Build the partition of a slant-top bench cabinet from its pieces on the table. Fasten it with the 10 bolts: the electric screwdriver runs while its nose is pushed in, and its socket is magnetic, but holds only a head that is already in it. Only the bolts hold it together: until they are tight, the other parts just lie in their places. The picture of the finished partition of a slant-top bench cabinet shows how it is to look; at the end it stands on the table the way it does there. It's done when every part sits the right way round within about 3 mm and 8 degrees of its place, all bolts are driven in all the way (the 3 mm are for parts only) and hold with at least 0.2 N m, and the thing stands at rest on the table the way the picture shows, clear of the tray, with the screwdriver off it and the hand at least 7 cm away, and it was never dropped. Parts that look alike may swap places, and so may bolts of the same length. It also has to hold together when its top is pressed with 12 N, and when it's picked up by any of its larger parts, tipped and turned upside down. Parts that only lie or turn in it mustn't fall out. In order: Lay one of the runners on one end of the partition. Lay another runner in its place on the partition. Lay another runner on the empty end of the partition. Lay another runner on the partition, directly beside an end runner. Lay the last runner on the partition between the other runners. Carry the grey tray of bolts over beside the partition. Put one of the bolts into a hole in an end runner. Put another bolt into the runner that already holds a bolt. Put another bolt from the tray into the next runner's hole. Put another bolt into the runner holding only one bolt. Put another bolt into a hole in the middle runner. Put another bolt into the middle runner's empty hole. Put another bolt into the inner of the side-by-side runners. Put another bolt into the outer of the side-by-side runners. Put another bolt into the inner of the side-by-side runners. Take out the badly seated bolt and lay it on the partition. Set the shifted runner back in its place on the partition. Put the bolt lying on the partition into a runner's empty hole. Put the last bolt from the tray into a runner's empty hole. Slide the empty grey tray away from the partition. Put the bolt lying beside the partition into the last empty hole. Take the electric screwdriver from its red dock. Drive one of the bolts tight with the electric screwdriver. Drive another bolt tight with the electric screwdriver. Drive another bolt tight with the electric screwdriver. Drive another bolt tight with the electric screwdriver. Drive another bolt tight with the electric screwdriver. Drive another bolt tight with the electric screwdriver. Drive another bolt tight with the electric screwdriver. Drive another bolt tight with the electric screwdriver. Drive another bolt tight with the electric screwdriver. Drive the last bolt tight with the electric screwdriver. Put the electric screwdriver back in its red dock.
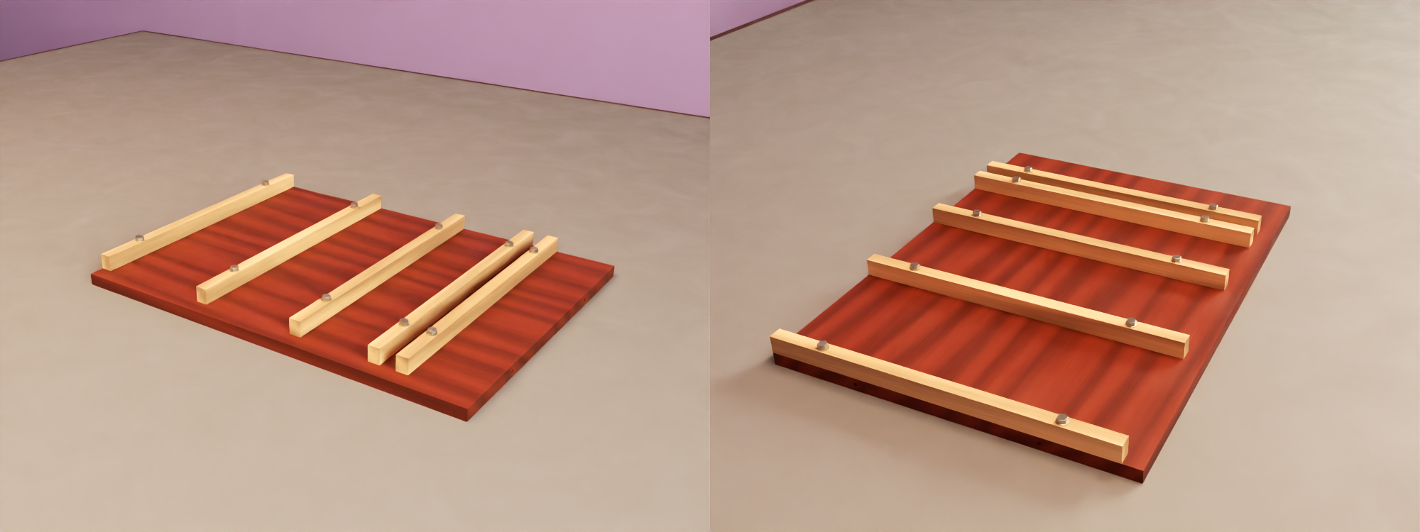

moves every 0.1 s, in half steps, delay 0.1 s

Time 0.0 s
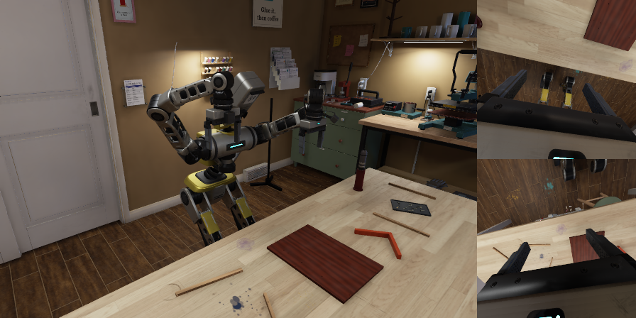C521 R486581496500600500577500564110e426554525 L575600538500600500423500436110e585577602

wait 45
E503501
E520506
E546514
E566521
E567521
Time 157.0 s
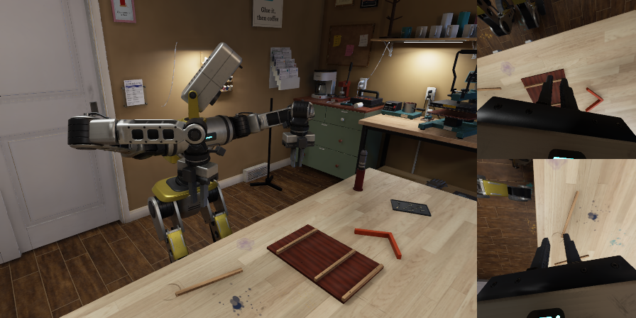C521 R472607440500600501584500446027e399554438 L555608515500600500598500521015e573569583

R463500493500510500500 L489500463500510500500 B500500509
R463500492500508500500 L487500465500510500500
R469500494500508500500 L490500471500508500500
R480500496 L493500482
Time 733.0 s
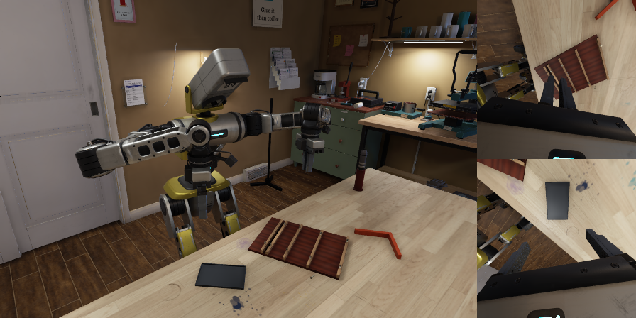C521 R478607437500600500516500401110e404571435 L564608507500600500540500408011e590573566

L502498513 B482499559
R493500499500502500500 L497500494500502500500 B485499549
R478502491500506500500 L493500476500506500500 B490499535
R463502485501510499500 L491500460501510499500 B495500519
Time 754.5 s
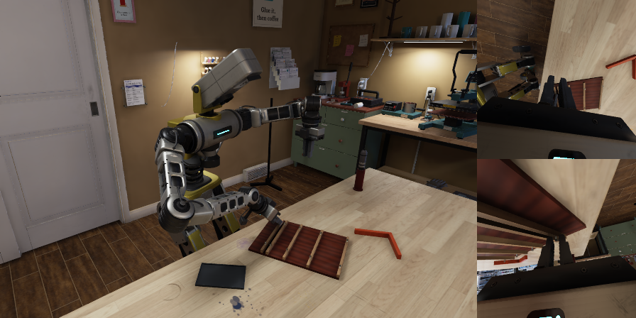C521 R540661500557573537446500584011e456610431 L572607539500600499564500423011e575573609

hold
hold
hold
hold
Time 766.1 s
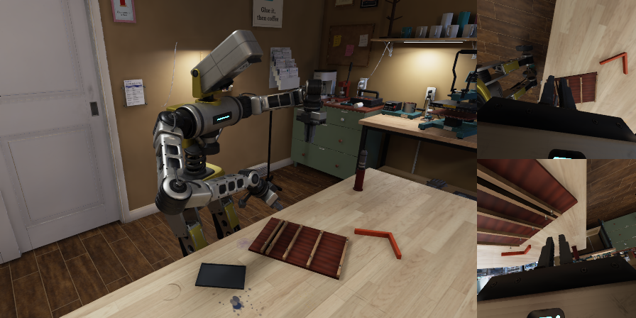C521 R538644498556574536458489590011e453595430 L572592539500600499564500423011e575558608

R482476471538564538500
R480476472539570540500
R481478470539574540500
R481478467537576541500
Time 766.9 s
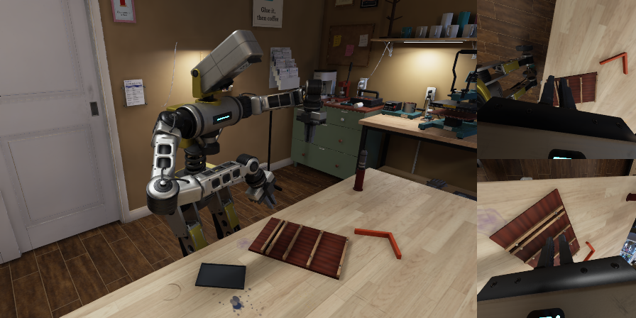C521 R530635485544586527563449559011e448594429 L572592539500600499564500423011e575558608

R480476468529580534500
R481478467528582533500
R480476468525584532500e496482493
R480474465522584531500
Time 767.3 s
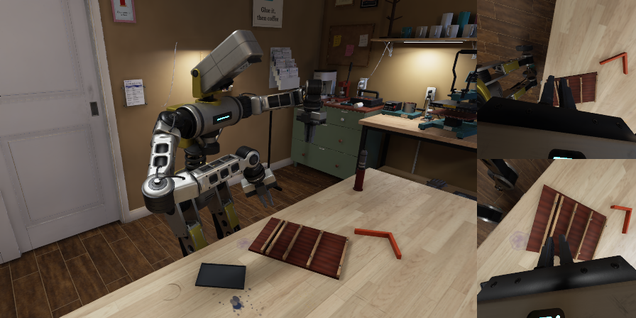C521 R525629477534591521594467491011e446591427 L572592539500600499564500423011e575558608

R480474465521586529500
R480476468520586528500
R480476468516588525500
R479476466515588526500
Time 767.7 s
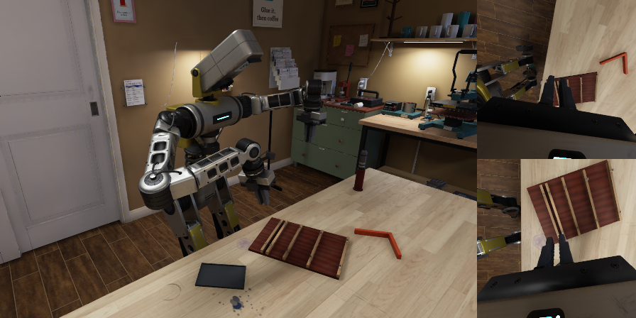C521 R521623469526595516572492431011e445588426 L572592539500600499564500423011e575558608

R479476466512588525500
R479478466511588524500
R480478465510590522500
R482476464507590521500
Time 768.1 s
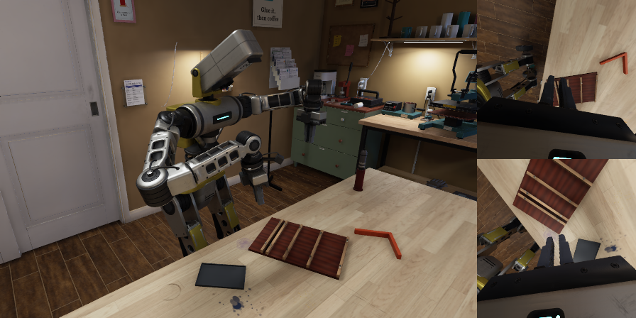C521 R516618462517598511514509401011e445585425 L572592539500600499564500423011e575558608

R481474467505590520500
R481476470504592519500e497466490
R480476468500592516500e491456489
R480476468499588514500e491456491
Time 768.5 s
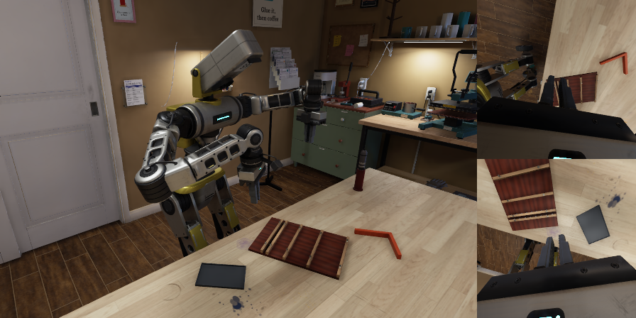C521 R512613454509599505446509416011e444579424 L572592539500600499564500423011e575558608

R482478471498582513500e492460493
R485482477497568511500e493464495
R488486484498548508500
R492492491498530505500
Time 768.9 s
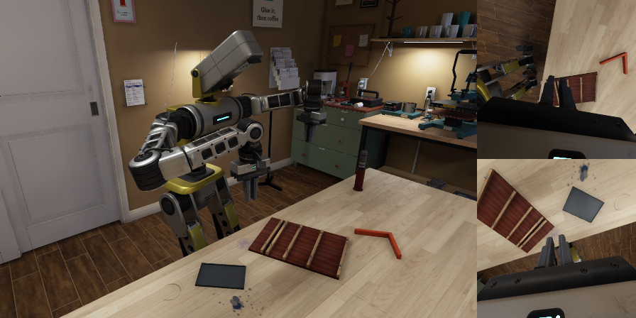C521 R508609449502600501411502454011e443573423 L572591539500600499564500423011e575558608

hold
R500500500500502500500
hold
R500500500500500500500
hold
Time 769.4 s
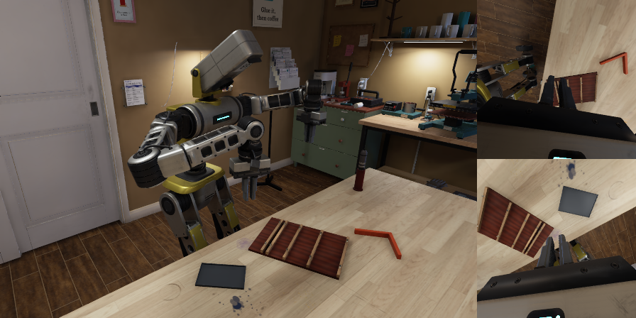C521 R507607448500600500406500466011e443572423 L572592539500600499564500423011e575558608

R500500500 B500500496
R491500496500502500500 L499500489500502500500 B500500483
R473500488500508500500 L497500470500508500500 B500500465
R457502481500512500500 L491500454500512500500 B500500450
R454502484500512500500 L489500453500512500500 B500500444
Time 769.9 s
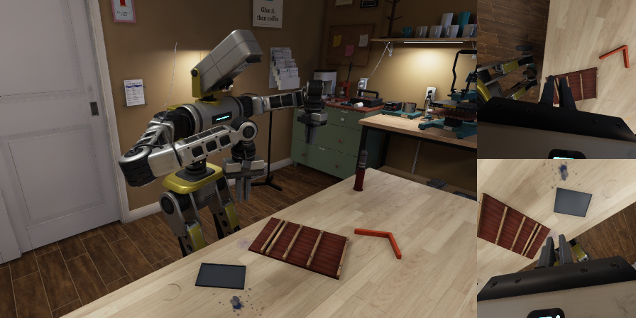C521 R500607445500600500404500474011e433571424 L571592531500600499558499419011e579558599

R467498491500508500500 L492500467500510500500 B500500447
R490498500 L498500491500504500500 B500500457
R517500504500496500500 L506500516500496500500 B500500474
R539500505500490500500 L515500538500490500500 B503500490
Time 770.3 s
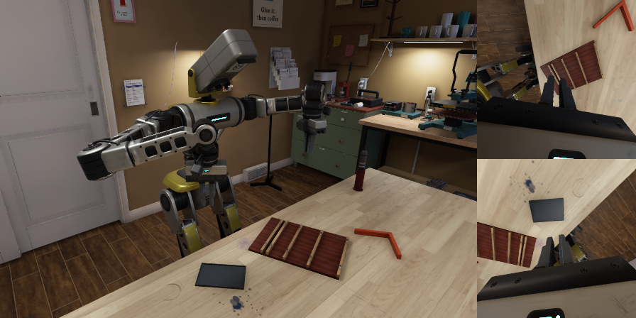C521 R476607439500600500400500495011e406571432 L564592507500600500539500408011e585557573

R544500506500488500500 L519500542499488499500 B512500493
R529500506 L513500526500492500500 B522500488
R509502498 L503502503 B523500486
R502502496 B513500492
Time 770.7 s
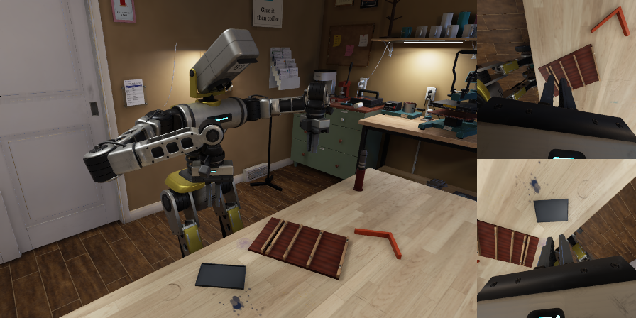C521 R483607435500600500400500493011e413572427 L569591506500600500541500409011e591558570

R506498503500498500500 L500498508500498500500
R511496509500496500500 L503496520499496499500
R511500503 L504500513
R507502499500498500500 L503502503
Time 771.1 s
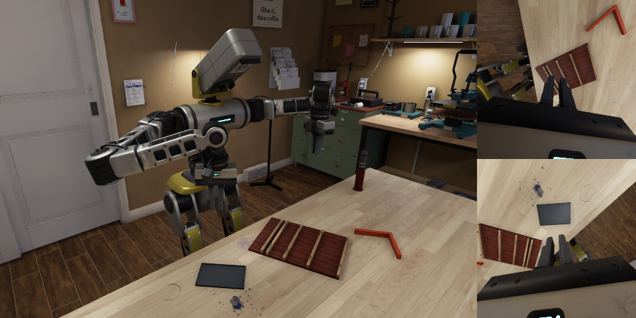C521 R484607433500600501400500492011e415572426 L570591505500600500542500409011e592558570

R501500499
hold
R501500501 L501500501
hold
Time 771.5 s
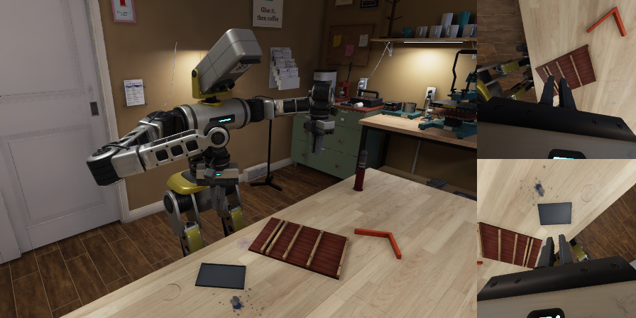C521 R485607433500600501400500491011e416572426 L571592505500600500542500409011e592558571

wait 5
E501500
E517498
E546494
E578488
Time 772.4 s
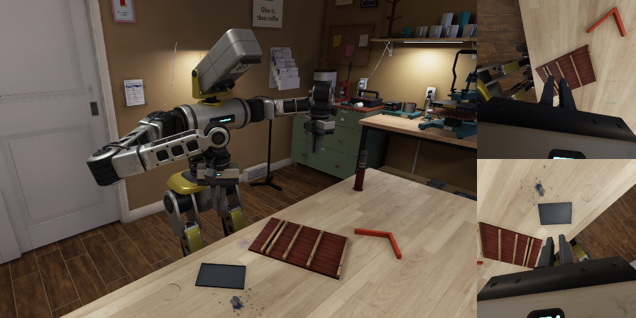C521 R485608433500600501400500491011e416572426 L571592505500600500542500409011e592558571

E600485
E604484
E586487
E554492
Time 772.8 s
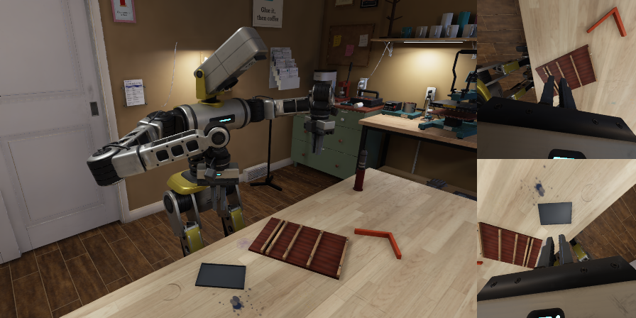C521 R485608433500600501400500491011e416572426 L571592505500600500542500409011e592558571

hold
hold
hold
hold
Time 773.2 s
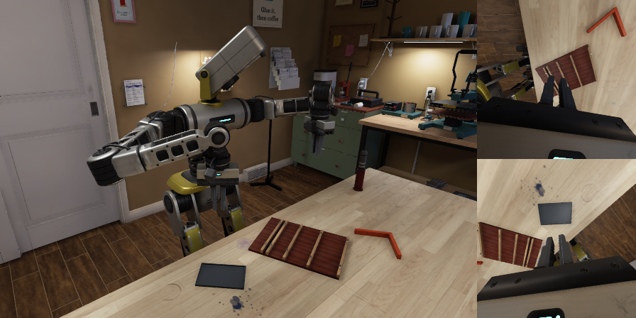C521 R485608433500600501400500491011e416572426 L571592505500600500542500409011e592558571

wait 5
L503500504
L510504510500496500500
L523506524500490500505
L541510541500484500500
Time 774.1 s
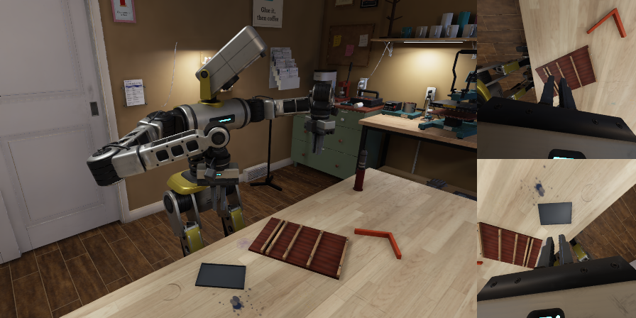C521 R485608433500600501400500491011e416572426 L572592506500600500543500410011e592558572

L555512554500480500508
L566514565500478500500
L573516569500474500508
L577518571500472500500
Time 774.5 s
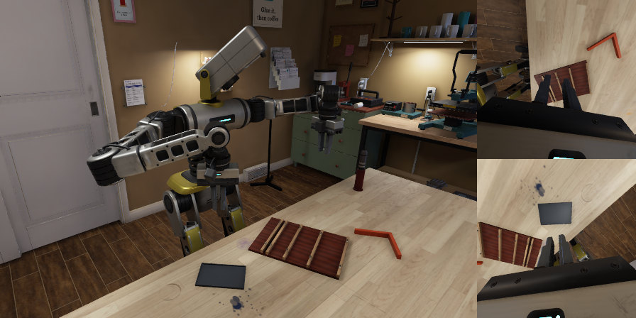C521 R485608433500600501400500491011e416572426 L583594517500600500555500417024e590561586

L577518571500474500508
L573520569500474500500
L569520570502474500508
L569518572502472500500
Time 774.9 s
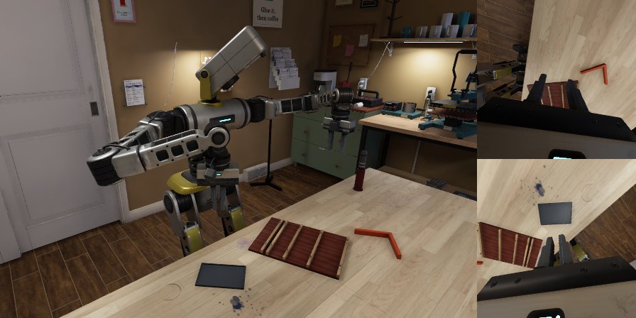C521 R485608433500600501400500491011e416572426 L599599533500600499571500430040e585563601

L571516572500472500504
L573512571500474498500
L575510571500474498500
L575512571500474500500
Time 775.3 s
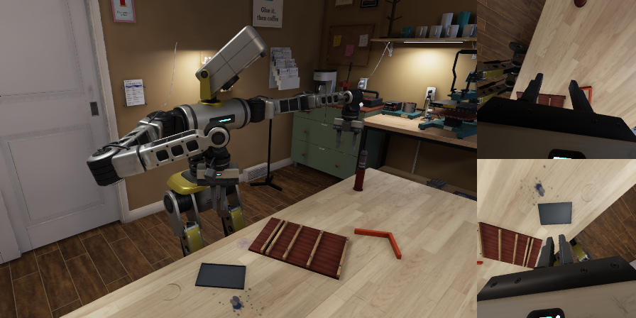C521 R485608434500600501400500491011e416572426 L615602549500600499584500446052e580564610

L573516571502474500500
L573518571502472500500
L573520571500472498500
L573520573500474498500
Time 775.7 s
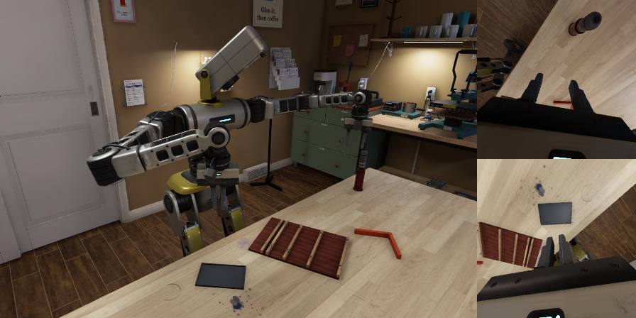C521 R485608433500600501400500491011e416572426 L631605565499600500593500464052e579564612

L569518572502474500500
L564514565502476500500
L553510555500480498500
L538506537500486498500
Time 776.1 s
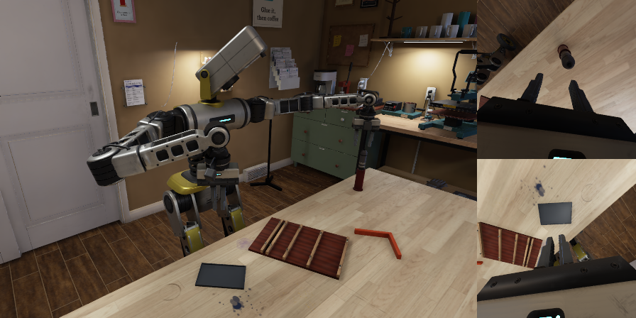C521 R485608433500600501400500491011e416572426 L648609582499600500599501485052e582565607

L522504520502492498500
L511502506
hold
L500500498500500500500
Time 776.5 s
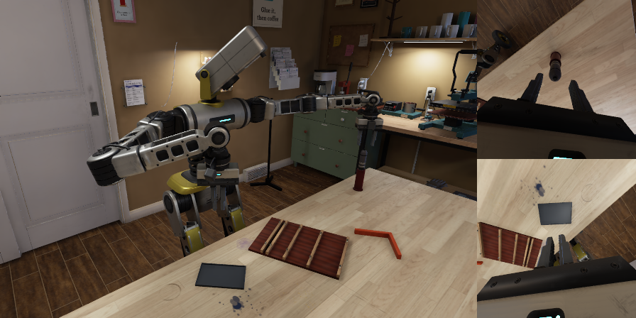C521 R485608433500600501400500491011e416572426 L652610586500600500600500490052e583565605

hold
L500500500
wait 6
L500504498
L500510498
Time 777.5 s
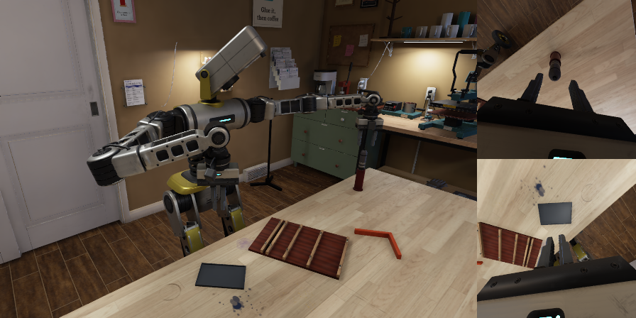C521 R485608433500600501400500491011e416572426 L652610586500600500600500490052e583565605

L497522496
L497538496
L497552496
L498564498
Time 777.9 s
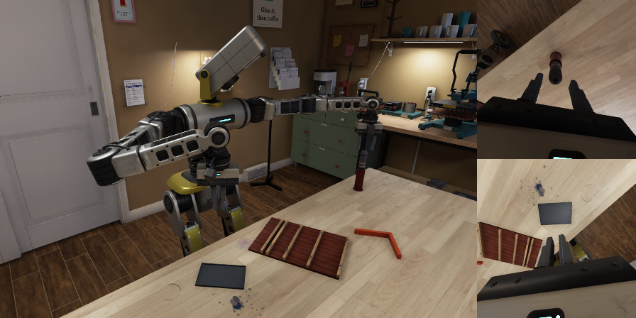C521 R485608433500600501400500491011e416572426 L651618585500600500600500490052e583566606

L498568500
L500562500
L500550500
L500538500
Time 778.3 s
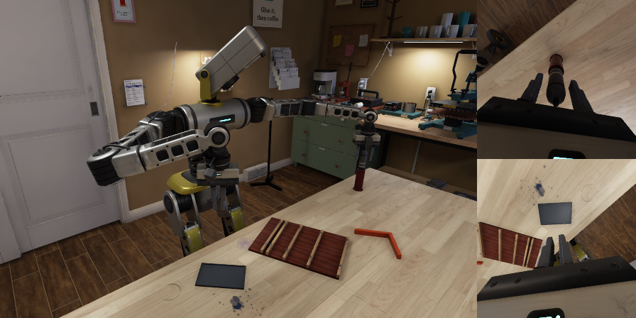C521 R485608433500600501400500491011e416572426 L651632585500600500600500490052e583569605

L500524500
L500512498
L500506498
hold
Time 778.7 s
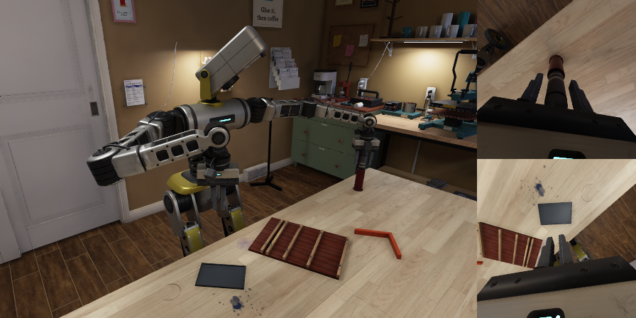C521 R485608433500600501400500491011e416572426 L651635585500600500600500490052e583570605

hold
L500500500500500500460
L500500500500500500460
L500500500500500500463
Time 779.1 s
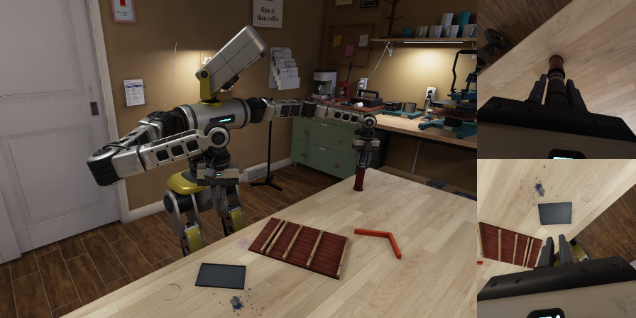C521 R485608433500600501400500491011e416572426 L651635585500600500600500490029e583570605

hold
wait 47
R504502501500498500500 L502498500
R515508503499494496500 L500492500
R529516504501486494503 L500482500
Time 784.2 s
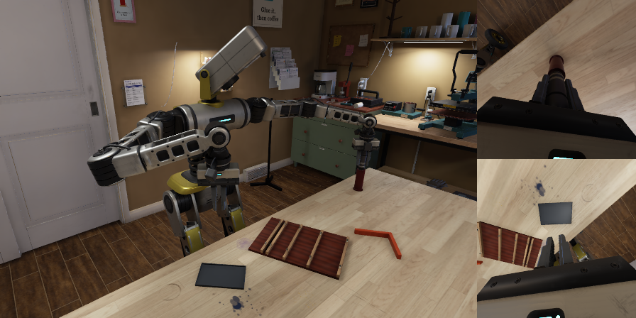C521 R487608434501600501401501489011e417572425 L651635585500600500600500490029e583570605

R551526508500476490500 L500468500
R572536513501468484495 L500454500
R584540512500464480500 L500442500
R588540513498460478500 L498438500
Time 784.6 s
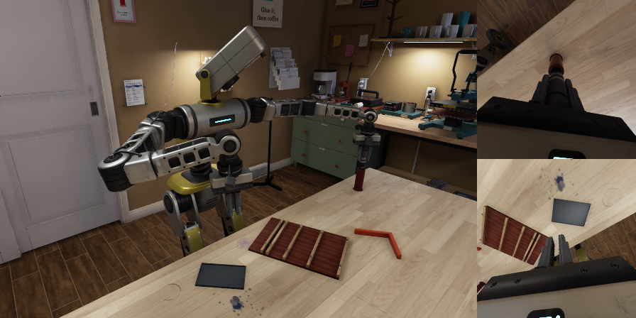C521 R501615436511599503406512468009e425577425 L651626585500600500600500490029e582568606

R592542515496458478500 L500440500
R594542514493458477500 L500442502
R594542514491458477500 L500442502
R590542513491460477492 L498442500
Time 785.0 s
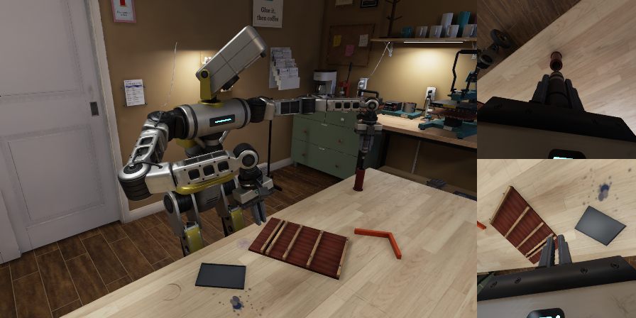C521 R519623439524597504421522443009e434582425 L651615585500600500600500491029e582566606

R588542511489460476500 L499446496
R588544511487460476500 L496452491500502500500
R590542511487462476500 L490464478500508500500
R590540513485462476500 L482476459500514500500
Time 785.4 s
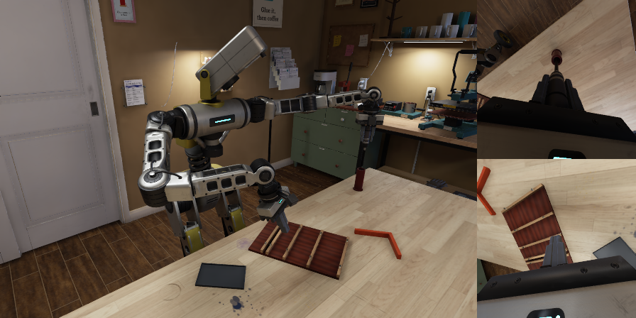C521 R538633442538592506446528420000e445588428 L650604584500600500599500489029e583565604

R590540511483462475500 L471490434500520500500
R592542511483464475500 L464502417500526500500
R594540510481464475500 L462512410500530500500
R596540512479464476500 L464518409500530502500
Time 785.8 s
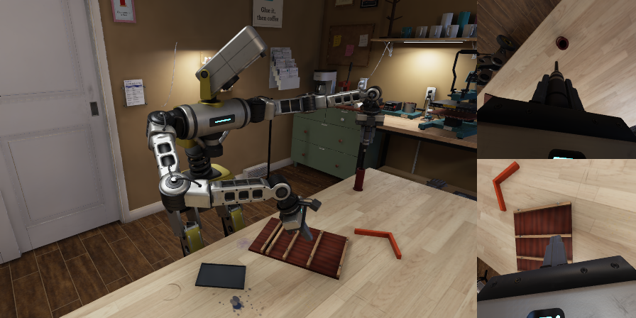C521 R558642444552585509476524406000e456594434 L644602569501600500596499473029e583565604

R594542512479466474500 L464518411500530502500
R588542511479470474500 L462516412498530500500e512500475
R581536509477472478500 L458514408498530500500
R571528507480476481500 L453514407500530500500
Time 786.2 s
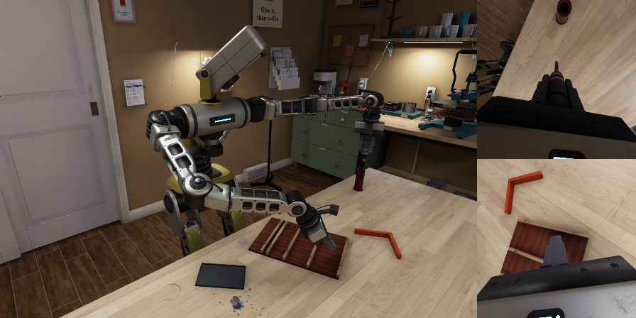C521 R578651447564576510504511401000e470598443 L636606549500600500587500451029e586566600

R550522507487484484500 L455516403500530500500
R529512504492490489500 L455514403498530500500
R515504501495496495500 L453514407498530500500
L454516411500530500500e514504444
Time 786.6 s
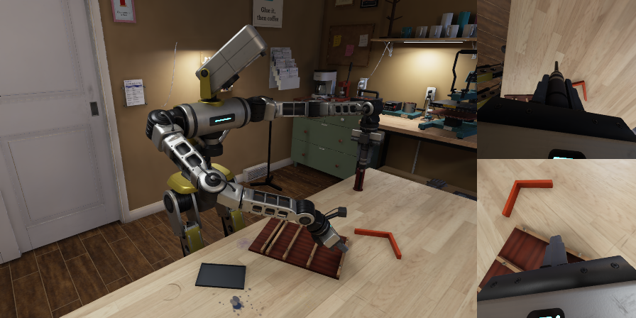C521 R588655449570571512516501401000e479600453 L626610528500600500574499433029e589568590

L454514411500530500500
L456510411500530500500
L458512410500530500500
L460510408500530500500
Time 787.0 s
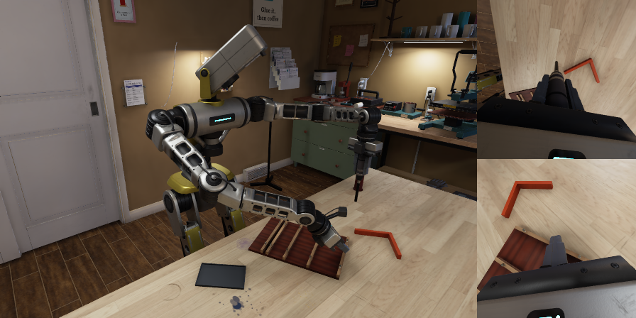C521 R588655449570571511515500401000e480599453 L616613509500600500557500418029e591569577

L458510408498530500500
L456510411498530500500
L458514410500530500500
L461516414500528500500
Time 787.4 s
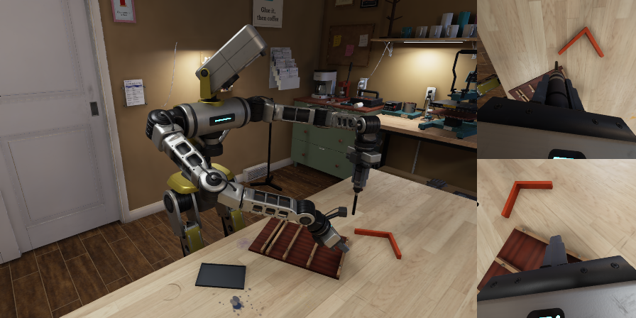C521 R588655449570571511515500401000e480599453 L606617486500600500534500406029e590571556

L465518423500524500500
L472520438500520498500
L482526461498514498500
L490528482498508500500
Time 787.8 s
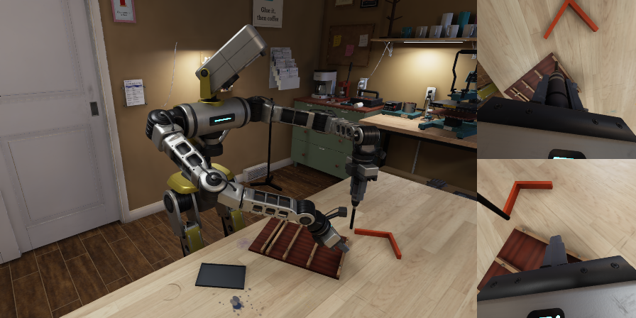C521 R588655449570571511515500401000e480599453 L600621473500600500520500402029e587572544

R500500500 L497522494
L500512498
hold
L500500500
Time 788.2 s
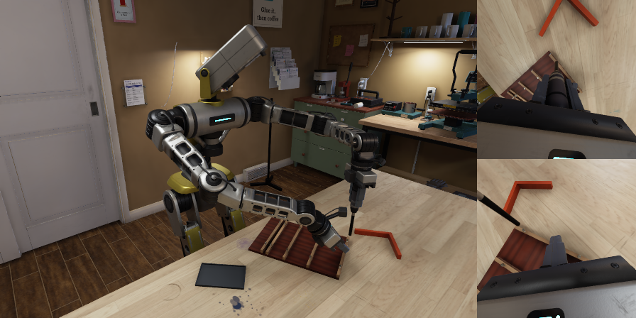C521 R588655449570571511515500401000e480599453 L599625472500600500518500402029e586575543

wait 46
R500504500
R500510500
R498516500
R498522500
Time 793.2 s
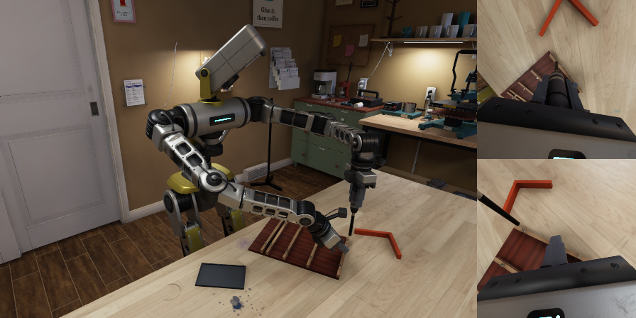C521 R588656449570571511515500401000e480600454 L599625472500600499518500402029e586575543

R498526502
R499526504
R498522502
R496518501
